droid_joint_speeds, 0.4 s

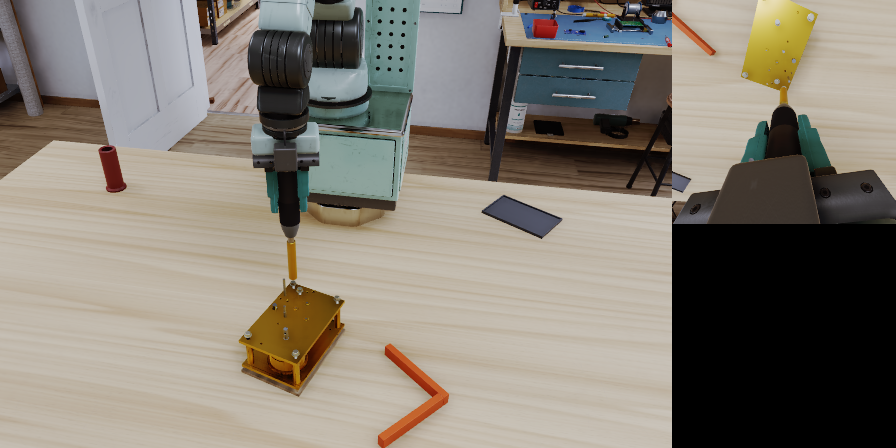R joints -4 22 -3 121 2 37 -15, 394 -20 244, -1 0 -100, 25 -97 0, 33. Camera 1126 196 719, -81 -16 -56, -19 98 0

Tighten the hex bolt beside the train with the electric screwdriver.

[0.00, 0.01, 0.00, 0.00, 0.00, -0.01, 0.00, 1.00]
